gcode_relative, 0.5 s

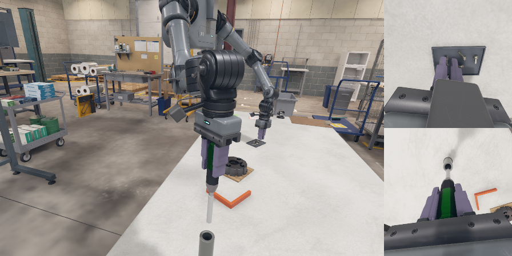R 397 -687 311, 0 0 -100, -86 51 0, 28. L 399 258 44, 0 0 -100, -59 -81 0, 9. Base. Camera 525 -1080 549, -40 85 -34, 90 43 4

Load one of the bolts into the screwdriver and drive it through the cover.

T1 G91 G1 X0.0 Y0.0 Z0.0 A0.0 B0.0 C0.0 S0.3
T2 G91 G1 X1.2 Y0.4 Z-16.7 A-0.2 B-0.1 C3.5 S9.6
